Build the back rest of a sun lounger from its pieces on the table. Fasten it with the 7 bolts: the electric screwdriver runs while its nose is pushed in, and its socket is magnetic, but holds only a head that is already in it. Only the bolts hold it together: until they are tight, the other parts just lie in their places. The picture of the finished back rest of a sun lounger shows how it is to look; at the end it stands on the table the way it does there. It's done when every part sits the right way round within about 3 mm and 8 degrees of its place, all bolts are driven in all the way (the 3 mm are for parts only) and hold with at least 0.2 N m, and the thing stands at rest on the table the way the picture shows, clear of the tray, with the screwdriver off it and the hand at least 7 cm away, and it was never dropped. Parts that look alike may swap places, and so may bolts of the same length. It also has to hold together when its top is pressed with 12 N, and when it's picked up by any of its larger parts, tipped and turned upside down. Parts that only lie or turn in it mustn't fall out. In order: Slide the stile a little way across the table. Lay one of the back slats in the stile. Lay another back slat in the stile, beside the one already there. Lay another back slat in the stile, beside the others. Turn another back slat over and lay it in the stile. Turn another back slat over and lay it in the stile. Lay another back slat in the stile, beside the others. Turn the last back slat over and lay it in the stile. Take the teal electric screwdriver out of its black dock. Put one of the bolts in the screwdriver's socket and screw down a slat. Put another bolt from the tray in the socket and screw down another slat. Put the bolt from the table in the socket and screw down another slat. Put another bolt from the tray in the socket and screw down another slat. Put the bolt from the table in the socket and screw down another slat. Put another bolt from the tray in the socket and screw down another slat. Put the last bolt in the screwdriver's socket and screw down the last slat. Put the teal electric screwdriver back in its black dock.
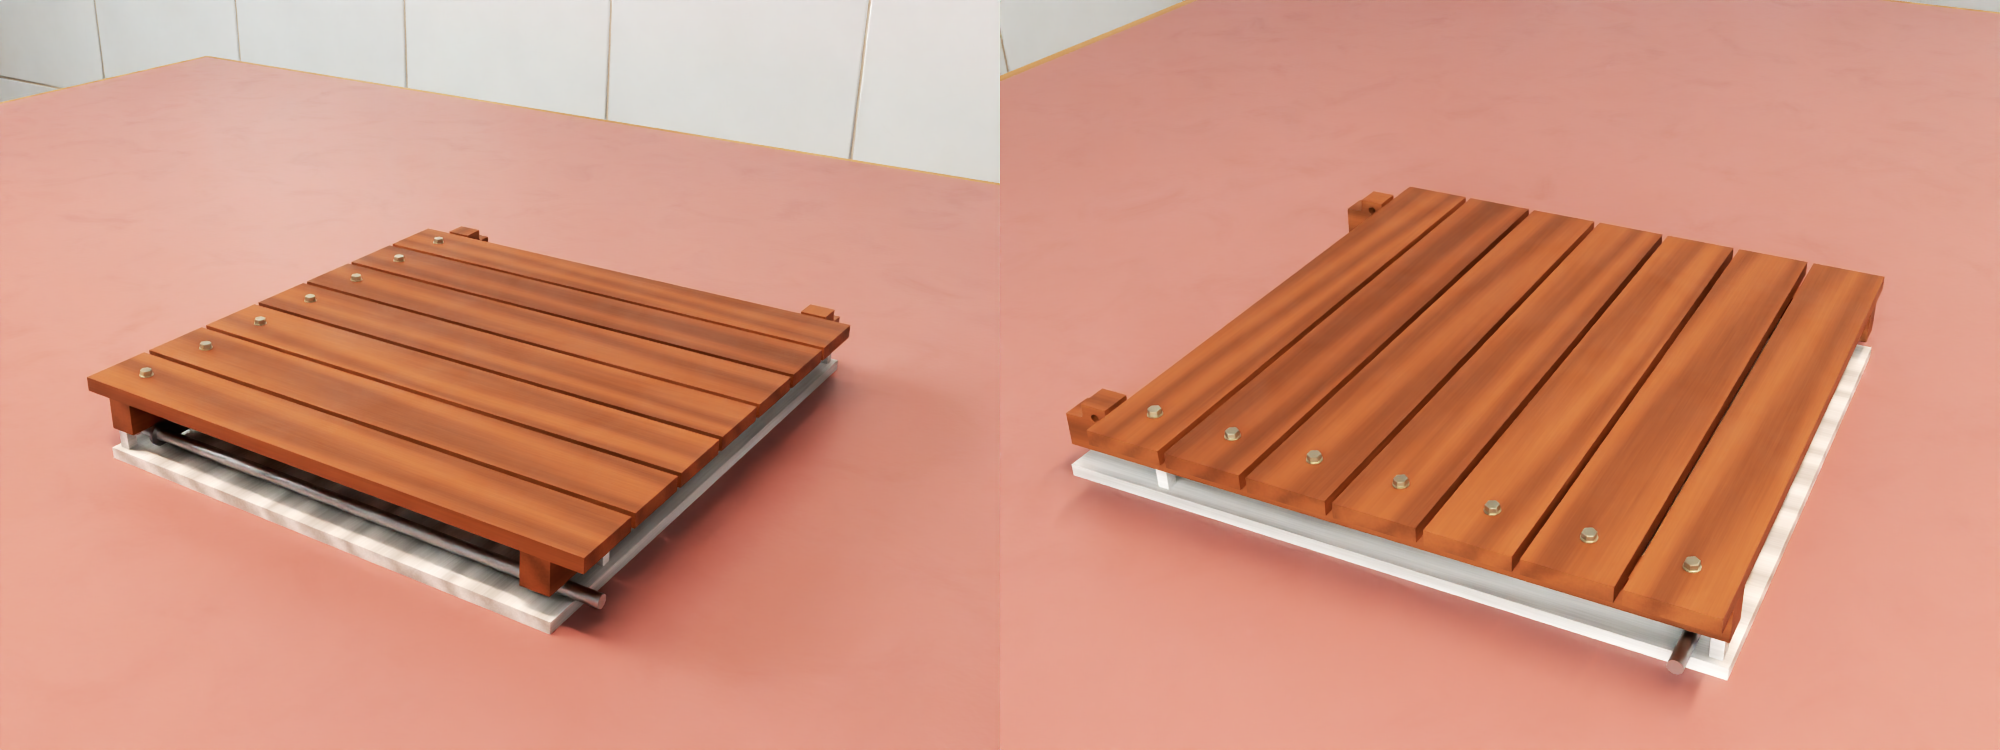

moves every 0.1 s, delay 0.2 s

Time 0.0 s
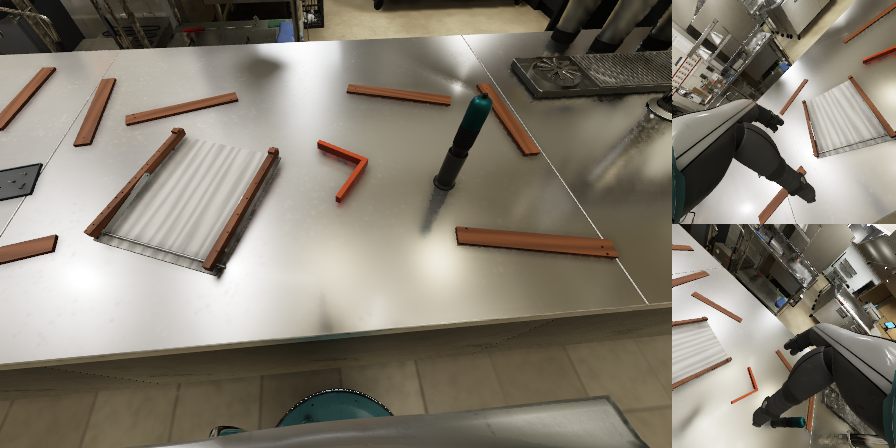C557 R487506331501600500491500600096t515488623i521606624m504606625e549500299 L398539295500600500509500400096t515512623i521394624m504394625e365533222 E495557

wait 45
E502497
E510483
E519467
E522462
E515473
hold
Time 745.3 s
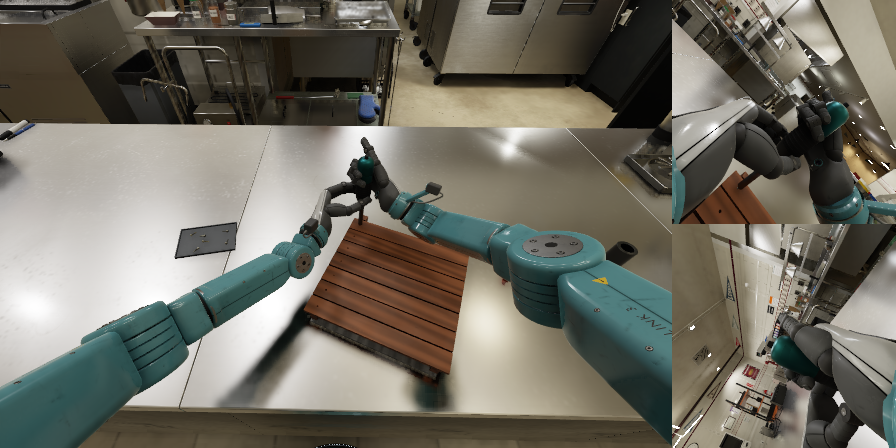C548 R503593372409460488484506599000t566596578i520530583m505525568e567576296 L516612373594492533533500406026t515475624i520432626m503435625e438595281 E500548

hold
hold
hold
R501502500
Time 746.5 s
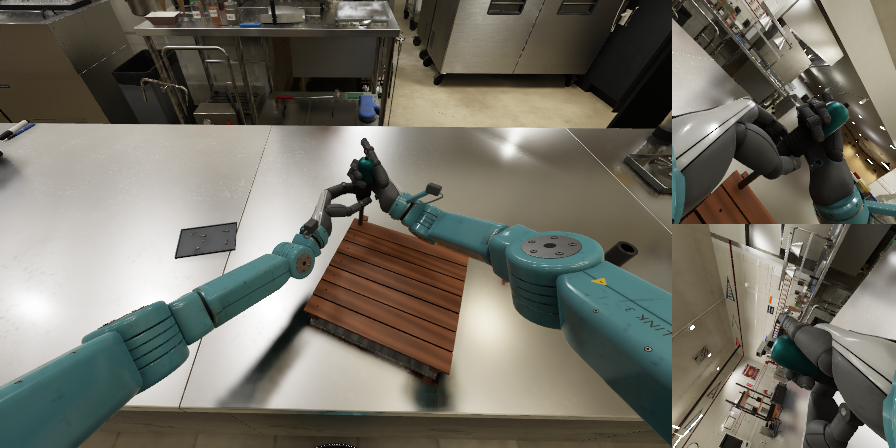C548 R504593372409460488484506599000t566596578i520530583m505525568e567576295 L516613373594492533533500406026t515475624i520432626m503435625e438595281 E500548

R501502499
hold
Lt502464485
hold
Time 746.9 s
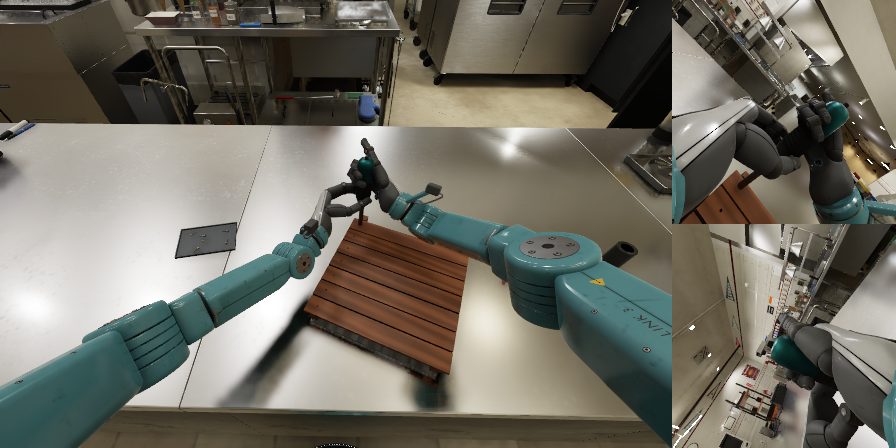C548 R504594372409460488484506599000t566596578i520530583m505525568e566576295 L516613373594492533533500406026t515475624i520432626m503435625e438595281 E500548

R500503500 L499504499m502513495
hold
R501502499
L500503499
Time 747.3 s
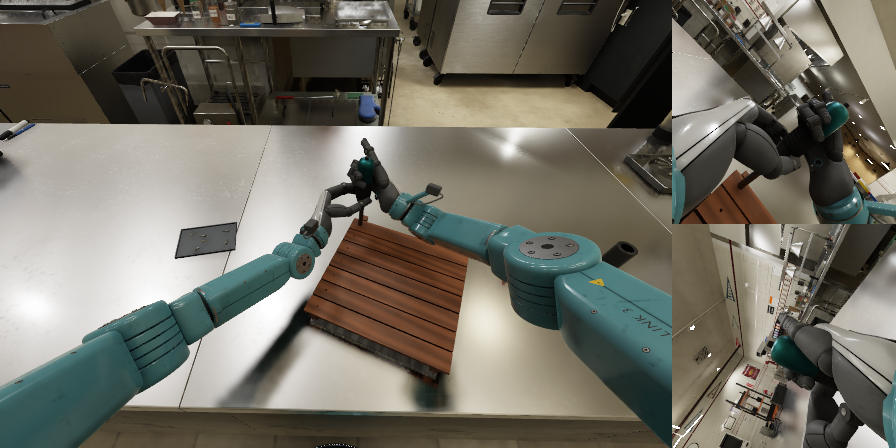C548 R504594372409460488484506599000t566596578i520530583m505525568e565577295 L516613373594492533533500406026t515475624i520432626m504435625e438595281 E500548

hold
R500502500 L499504499
hold
hold
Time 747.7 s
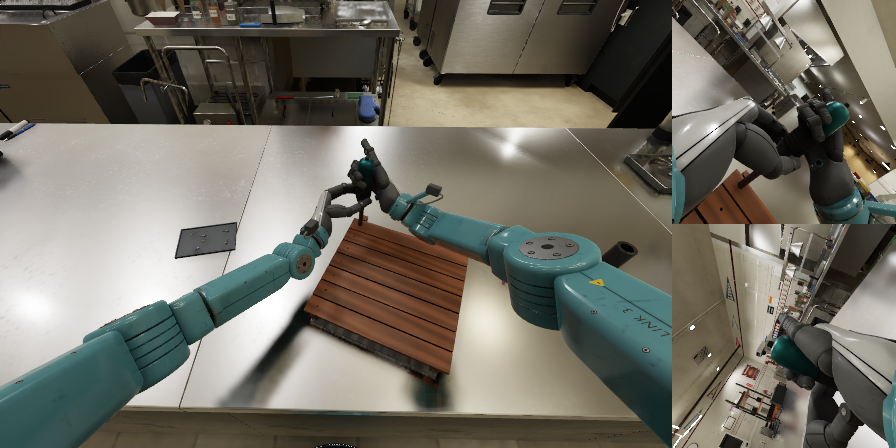C548 R504594372409460488484506599000t566596578i520530583m505525568e566577295 L516613373594492533533500406026t515475624i520432626m505435626e438595281 E500548

R501502499
hold
hold
hold
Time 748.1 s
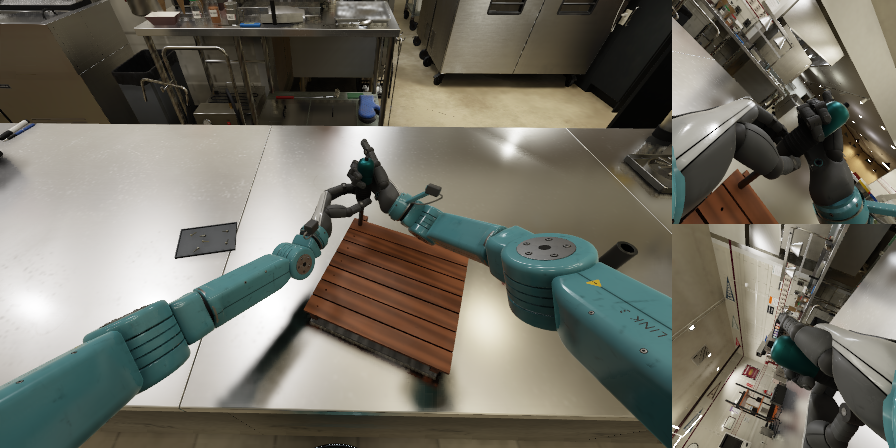C548 R504594372409460488484506599000t566596578i520530583m505525568e565577295 L516613373594492533533500406026t515475624i520432626m505435626e439595281 E500548

hold
hold
hold
hold
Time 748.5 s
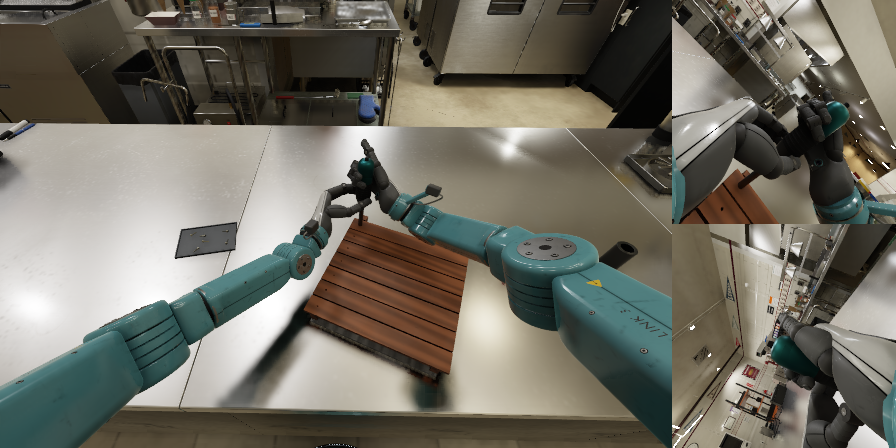C548 R504594372409460488484506599000t566596578i520530583m505525568e565577295 L516613373594492533533500406026t515475624i520432626m505435626e439595281 E500548

Lm500513495e513516483
hold
Lt503464485i500529488
hold
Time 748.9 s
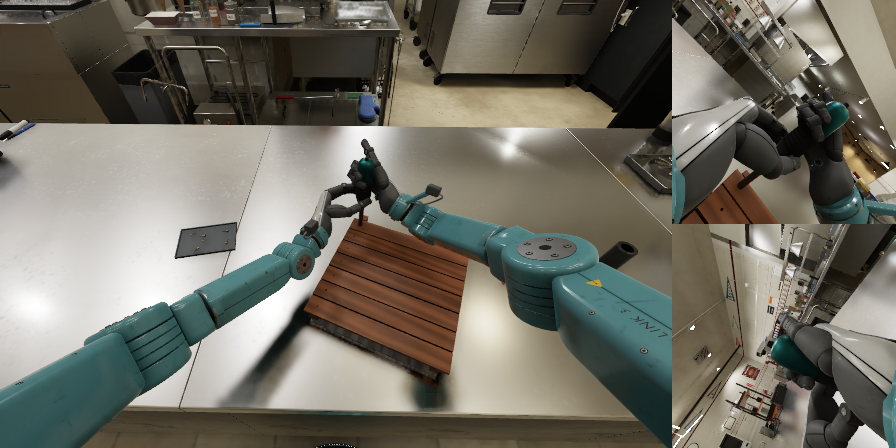C548 R504594372409460488484506599000t566596578i520531583m505525568e566577295 L516613373594492532533500405026t515474624i520432626m504434626e440596279 E500548

hold
L499502499i495528489
R501502500 L500502499
L500502499
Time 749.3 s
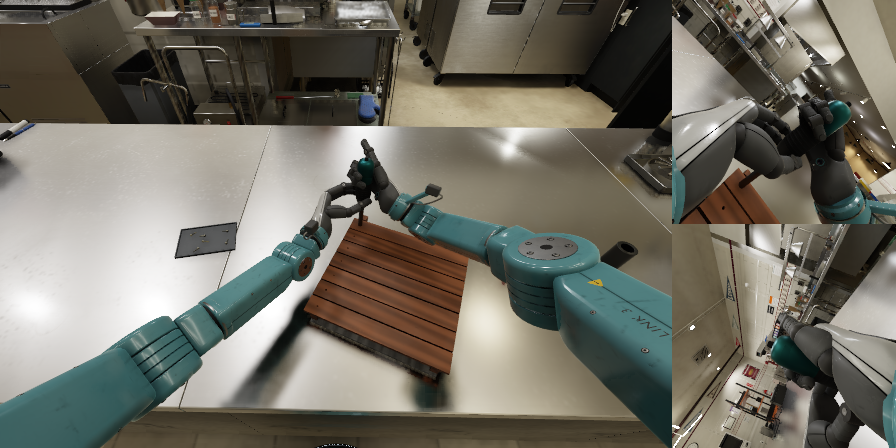C548 R503594372409460488484506599000t566596578i520530583m505525568e566577295 L516614373594493533533499406026t517475624i526433626m505435625e442599277 E500548

L500502499i491528488
hold
R501501499i501500488 L499503499
hold
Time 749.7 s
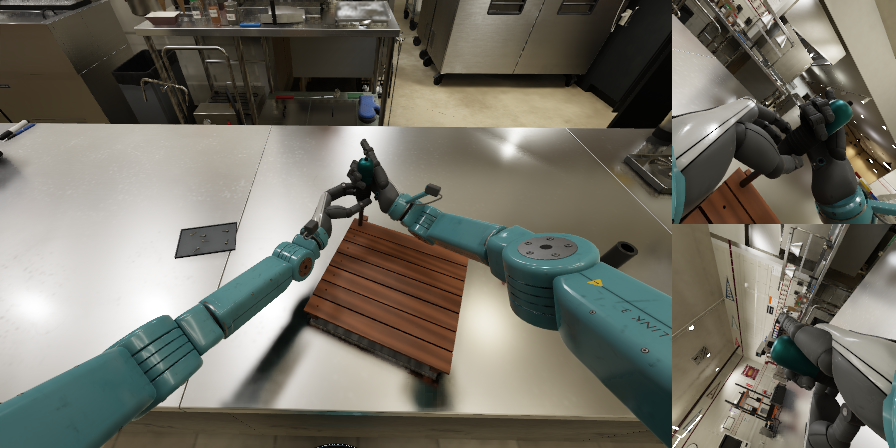C548 R503594372409460488484507599000t566596578i520530583m505525567e566577295 L516614373594492533533499406026t517475624i524433626m504436625e442598277 E500548

hold
R501501500
R501502500 Lt502464485
hold
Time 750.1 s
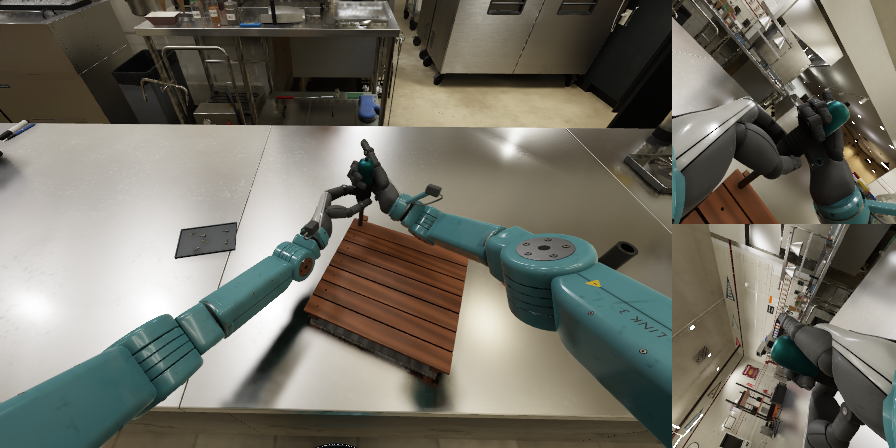C548 R504594372409460488484506598000t566597578i520530583m505525568e565577295 L516614373594492533533500406025t516475624i516434625m503436625e442598277 E500548

Lt501464485
R501502500 L499504499
hold
hold
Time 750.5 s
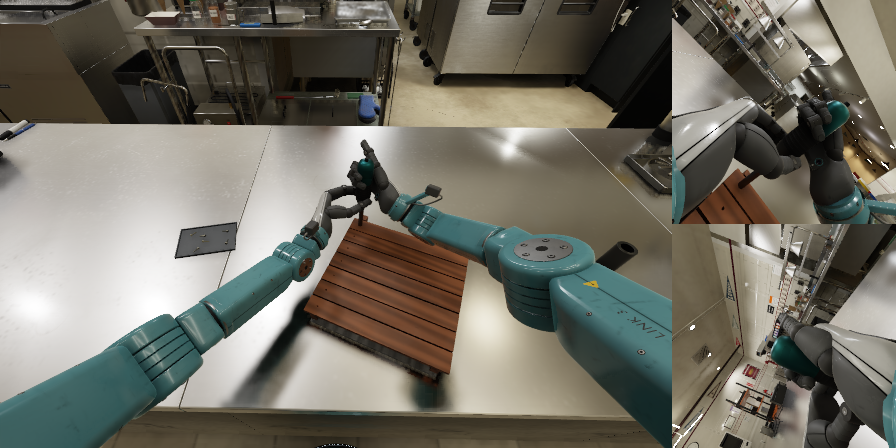C548 R504594372409460488484506598000t566596578i520530583m505525568e565577295 L516614373594492533533500406025t515475624i516434625m503436625e442598278 E500548

L499504499
Lt500464485
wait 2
R501501500
R501500500 L499502499
R501498500 L499500499t499474491i503522492m501509497
R501497500 L499499499t500492498i502506499m500503499
R501497499 L499499499t500501500i499500500m500499500
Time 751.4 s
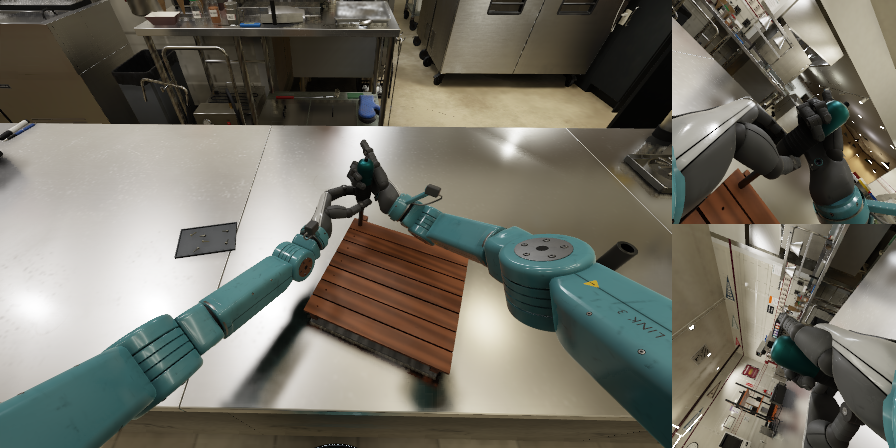C548 R503594372409460488484506598000t566596578i520530583m505525568e565577295 L516614373594492533533500406025t515474624i516434625m503435625e442598277 E500548

R501497499 Lt500501500i499499500m500499500
R501498500 L500500499t500501500i499499500m500498500
Lt500502500i499498500m500498500
R500498500500499500500 L498500499t499505499i500494499m500493499
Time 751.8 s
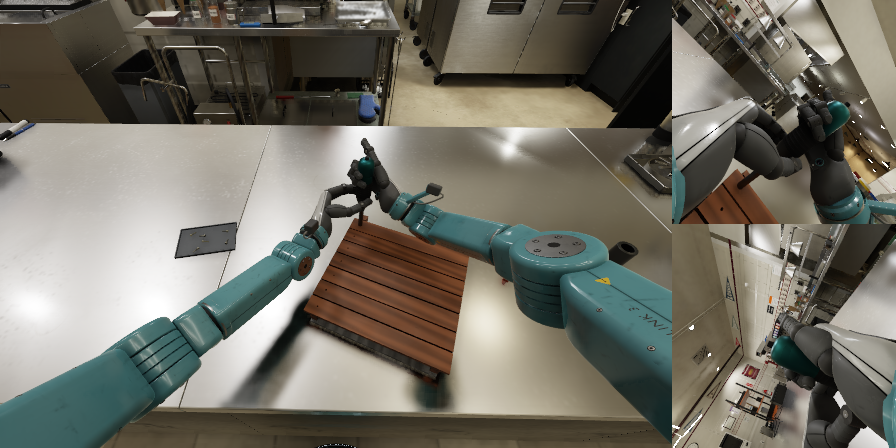C548 R504593371409460488484507598000t566597578i520530583m505525568e568576295 L516613372594493533533500406030t516477624i517431626m503433626e442599276 E500548

R500498499500497499500 L493500497t500510499i501487499m501488499
R499498499500496499500 L486500495t500511500i501487500m501487500
R499498499500496499500 L479501493t500507500i504493500
R499498499500496499500 L474503491i502498500
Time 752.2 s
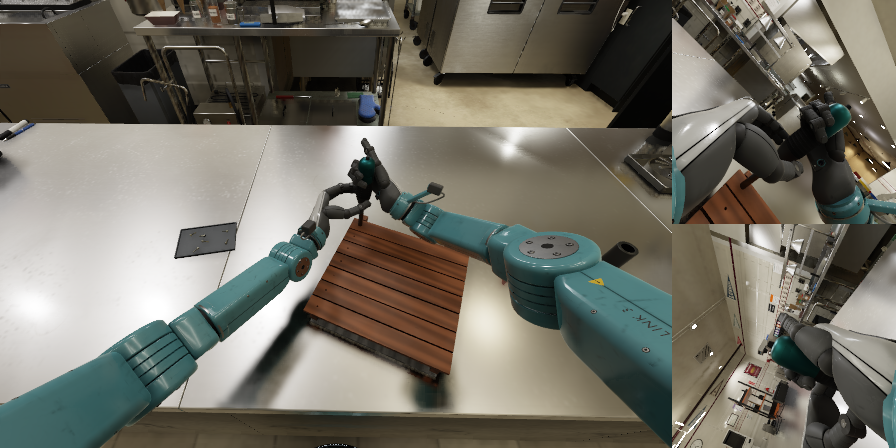C548 R504593371410459485481507598000t566597578i520530583m504525568e566576295 L514613371594493533533500406047t515484624i517422625m503423625e440599276 E500548

R499498499500496499500 L472502490t500501500i503500500
R499498498500497499500e478506496 L474502491
R500497499 L479501493
Re503499501 L485501495
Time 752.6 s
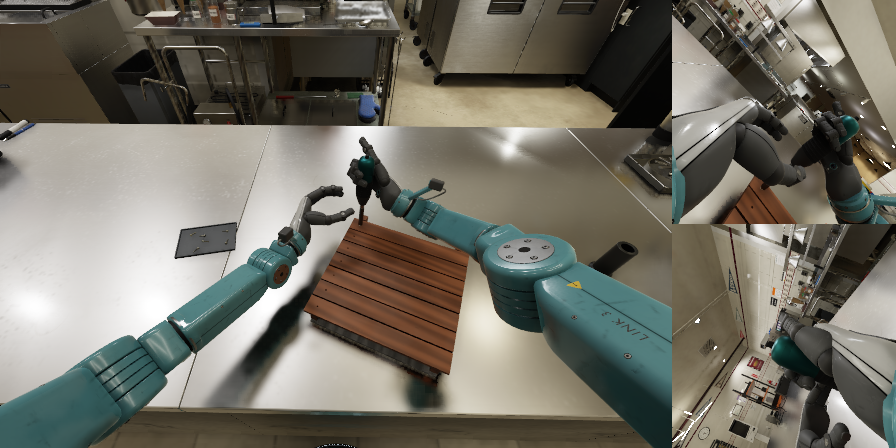C548 R504592370411460480476507597000t566597578i520530583m505525568e560577295 L503614368594493533533499406057t515489624i520417625m504418625e431602271 E500548

R500498502500501500500e518496504 L493501497e494503496
R501498503501503500500 L498500499
R500498502
R500497501500502499500
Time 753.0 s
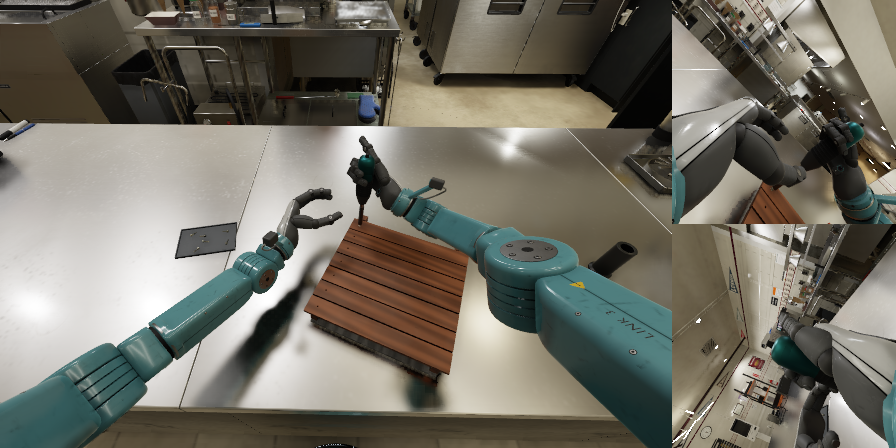C548 R504592371411459481476506597000t566597578i520530583m505525568e559578295 L498614366594493533533500406057t515489624i521417625m504418625e425602269 E500548

hold
hold
hold
hold
